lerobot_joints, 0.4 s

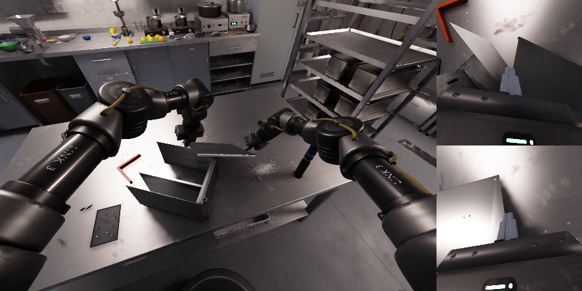R joints 77 13 -113 40 -37 24 -63, 717 -150 834, 22 43 -88, 27 -89 -36, 0. L joints 91 -4 -115 47 -80 1 -14, 659 143 934, 14 28 -95, 42 -89 -20, 0. Torso joints 792. Base. Camera 131 0 1488, 68 0 -73, -1 -100 0
{"right_j1.pos": 77.1, "right_j2.pos": 12.8, "right_j3.pos": -112.8, "right_j4.pos": 40.1, "right_j5.pos": -36.8, "right_j6.pos": 23.6, "right_j7.pos": -62.9, "right_grip.pos": 0, "left_j1.pos": 90.5, "left_j2.pos": -3.7, "left_j3.pos": -115.1, "left_j4.pos": 47.0, "left_j5.pos": -79.6, "left_j6.pos": 0.8, "left_j7.pos": -13.9, "left_grip.pos": 0, "t1.pos": 792.2, "forward.pos": 0.0, "left.pos": 0.0, "turn_left.pos": 0.0}

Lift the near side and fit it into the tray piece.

{"right_j1.pos": 78.2, "right_j2.pos": 13.7, "right_j3.pos": -111.6, "right_j4.pos": 43.0, "right_j5.pos": -37.3, "right_j6.pos": 23.1, "right_j7.pos": -62.4, "right_grip.pos": 0, "left_j1.pos": 91.4, "left_j2.pos": -3.5, "left_j3.pos": -114.1, "left_j4.pos": 47.9, "left_j5.pos": -79.9, "left_j6.pos": 1.2, "left_j7.pos": -13.6, "left_grip.pos": 0, "t1.pos": 792.1, "forward.pos": 0.0, "left.pos": 0.0, "turn_left.pos": 0.0}
